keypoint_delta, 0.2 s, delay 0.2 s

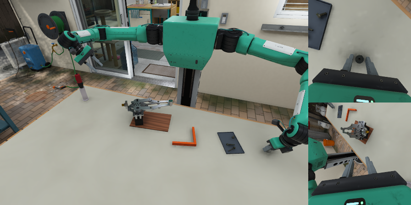R -342 414 895, 64 76 -4, -70 57 -43, 37. L 586 728 531, -5 94 34, 99 0 15, 39. Base. Camera 1510, -2 61 79, 100 3 0

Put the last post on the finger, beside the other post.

R500500500500500500500500500 L500500500479500496520500503 B500500500
